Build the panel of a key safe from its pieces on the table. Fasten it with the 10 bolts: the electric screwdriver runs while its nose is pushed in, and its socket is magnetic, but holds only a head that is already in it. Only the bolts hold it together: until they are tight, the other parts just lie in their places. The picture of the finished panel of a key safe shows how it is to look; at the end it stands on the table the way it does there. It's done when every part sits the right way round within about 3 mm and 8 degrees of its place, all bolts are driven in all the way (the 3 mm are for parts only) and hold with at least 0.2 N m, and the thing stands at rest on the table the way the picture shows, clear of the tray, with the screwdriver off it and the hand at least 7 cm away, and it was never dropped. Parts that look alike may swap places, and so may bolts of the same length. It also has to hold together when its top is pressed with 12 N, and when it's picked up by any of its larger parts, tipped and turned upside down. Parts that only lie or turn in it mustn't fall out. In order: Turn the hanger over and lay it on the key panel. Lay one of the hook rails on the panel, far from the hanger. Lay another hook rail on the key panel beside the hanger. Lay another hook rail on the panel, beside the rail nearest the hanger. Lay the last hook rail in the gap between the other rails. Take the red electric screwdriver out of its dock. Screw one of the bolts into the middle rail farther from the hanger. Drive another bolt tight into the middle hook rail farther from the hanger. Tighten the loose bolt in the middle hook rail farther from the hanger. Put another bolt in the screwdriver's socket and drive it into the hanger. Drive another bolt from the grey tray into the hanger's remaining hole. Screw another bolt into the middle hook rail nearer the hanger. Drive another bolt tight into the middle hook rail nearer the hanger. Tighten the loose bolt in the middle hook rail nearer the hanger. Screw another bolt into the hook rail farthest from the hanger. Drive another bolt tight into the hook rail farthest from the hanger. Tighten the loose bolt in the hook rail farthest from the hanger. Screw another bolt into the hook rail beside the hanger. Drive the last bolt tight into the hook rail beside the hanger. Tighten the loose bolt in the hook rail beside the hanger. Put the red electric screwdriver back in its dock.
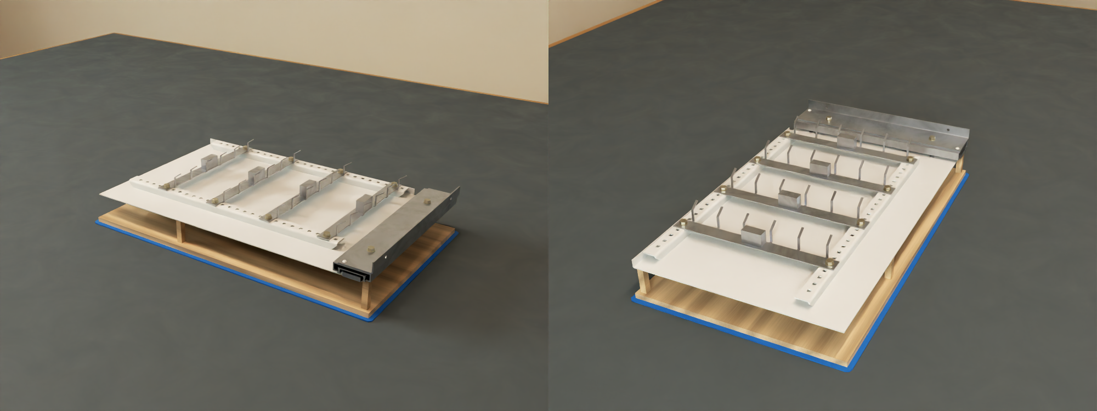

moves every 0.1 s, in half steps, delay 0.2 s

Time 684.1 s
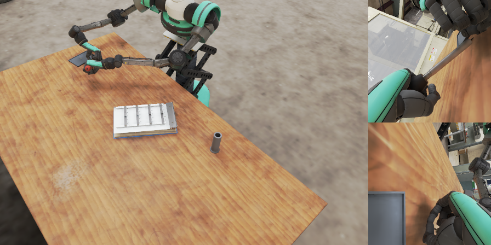C547 R377773619503583445600501508000t517540606i519552607m506544571r490540564l479539557e400740704 L372766580442574466581546463000t535436603i520462567m505464567r491468562l478469561e503738592

R488486511510560499500t500498500m500500502 L591468459494500497500
R488490508509560497500 L596468462494500497500r499490494
R488492508507560496500 L598468461494500497500
R487492507509560495500 L597470464496500496500
R487494507509560495500 L596470462495500494500
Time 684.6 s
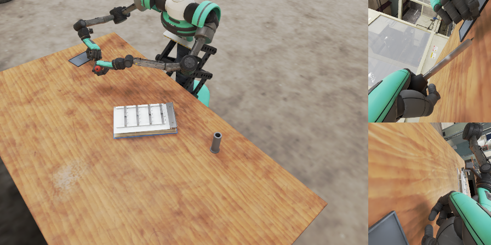C547 R373770622481588456593501463001t517535606i518559607m506543574r490540566l479539559e401742717 L390759570443573462581543461000t535436603i520462567m505464567r491467564l478469561e521739581

R486494505507560493500 L595468458493498496500
R487494504504560493500 L593468457490498495500
R487494504504560493500 L591468454489498494500
R487496504506560492500 L588470451489500494500r499491493
R483496505505562490500 L587470444486500494500
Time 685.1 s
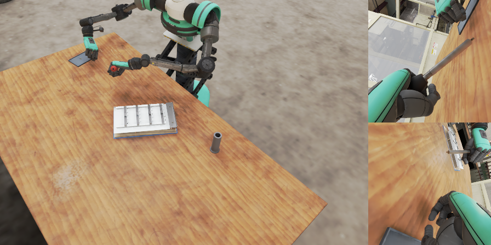C547 R369769624468592476562501421001t517535606i518559607m506544574r490540566l479539559e403741726 L414751560445572457583539459000t535436603i520462567m505464567r491467563l478469561e544735573

R483494505503562492500 L590470438483498494500r499491492e581448490
R483494505502560490500 L586470434479498492500
R483494505502560490500 L583472431478498491500
R483494505499560490500 L576472429476498492500m500489493
R483494505499560490500 L573474426475496493500
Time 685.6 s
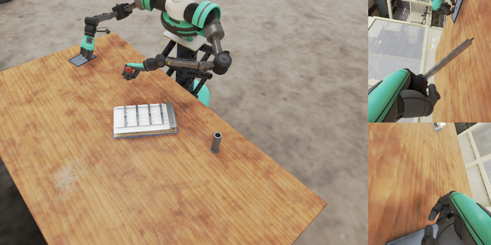C547 R365768626468595497514501401001t517535606i518559607m506544574r490540566l479539559e403741727 L436744545449567446585529455000t535436603i520462567m505464567r491468562l478469561e564724570

R481494506497560491500 L569474425472496493500
R481494506497562491500 L564472422471498492500r498490494
R481494506497560491500 L561472419468498492500
R481494506495560491500 L561472416466496493500
R483494508495560491500 L562474414466496496500
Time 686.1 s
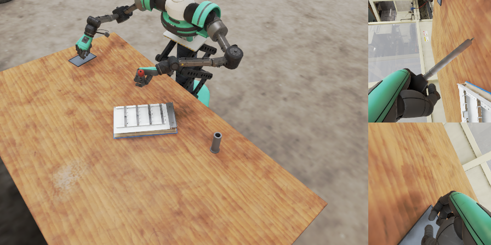C547 R361767627479597510462501408001t517535606i518559607m506544574r490540566l479539559e404744723 L454737525454555431587513452000t535436603i520462567m506463568r491468562l478469561e577716572

R483496508493560493500 L560476414466498496500
R481494509495560494500 L558476416466498496500m500490492
R481496509493560496500 L557476417468496497500
R484494509493560496500 L554476420466496499500r499490495
R484496509490560495500 L551476422467498500500m499490492
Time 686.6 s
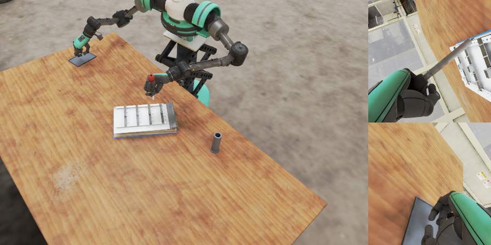C547 R356766629492599512421501439001t517535606i518559607m506544574r490540566l479539559e405748714 L469730503457534416588495453000t535436603i520462567m506463568r491468562l478469561e583713574

R484494509492560497500 L542488439475500499500
R483494511490560498500 L528500460483500499500e499512501
R486494508492550500500 L513508482
R488498505494538500500 L506510495
R493498504497522500500
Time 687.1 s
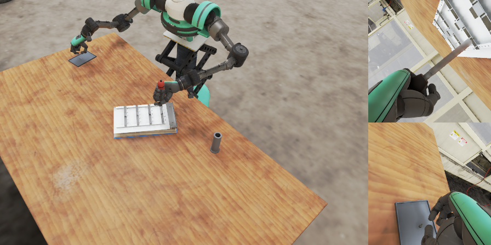C547 R352764631501600506401502488001t517535606i518559607m506544574r490540566l479539559e407750705 L480726486459513410589484457000t535436603i520462567m505464567r491468563l478469561e583715575

R497500503500510500500 L501502501i500492490
hold
hold
R501498501 Lm500490492
hold
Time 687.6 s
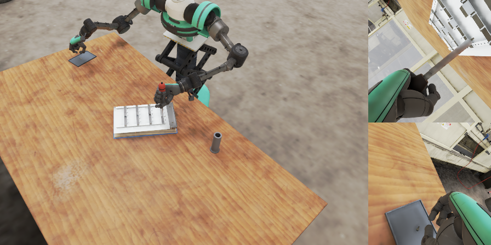C547 R350764632502600503400502507001t517535606i518559607m506544574r490540566l479539559e407750701 L481728485459512410589484457000t535436603i520462567m505464568r491468563l478469561e583716576

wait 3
L501498499
L505498490i501492489
L508500479
L508502473
L507504475
L505506485
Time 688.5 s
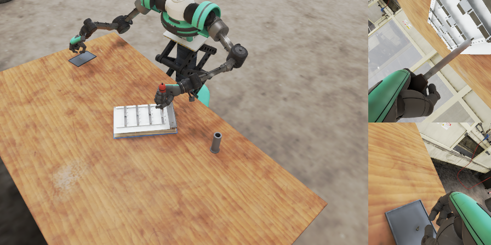C547 R350764632502600503400502506001t517535606i518559607m506544574r490540566l479539559e407750701 L482728483459512410589483457000t535436603i520462567m505464567r491468563l478469561e582717575

L503510494
L501512501
L500512503
hold
hold
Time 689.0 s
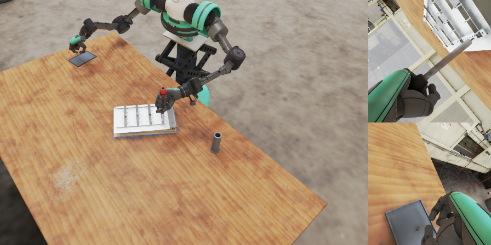C547 R350764632502600503400502506001t517535606i518559607m506544574r490540566l479539559e407750701 L483731480459512410589484457000t535436603i520462567m506464567r491468563l478469561e580720575

L501498501
hold
Li500492489
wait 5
L503500500
L504502499m500490491
L503504500
L500504500i501492489
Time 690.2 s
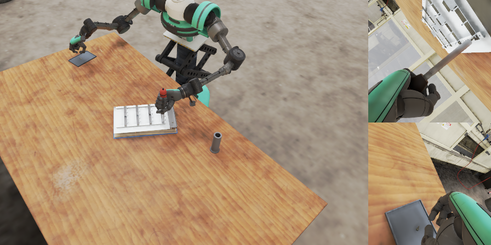C547 R350764632502600503400502506001t517535606i518559607m506544574r490540566l479539559e407750701 L483732480459512410589484457000t535436603i520462567m506464567r491468563l478469561e580721575

L500504500
hold
hold
Lm499490492
hold
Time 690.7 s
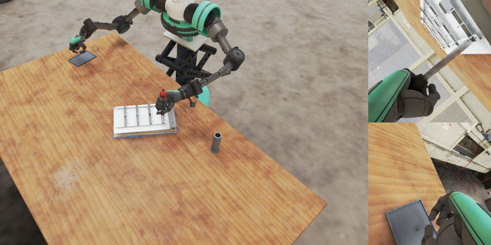C547 R350764632502600503400502506001t517535606i518559607m506544574r490540566l479539559e407750701 L483733479459512410589484457000t535436603i520462567m506464567r491468563l478469561e579721575

hold
Ll501492487
L501500501
hold
L500502503
L500502500
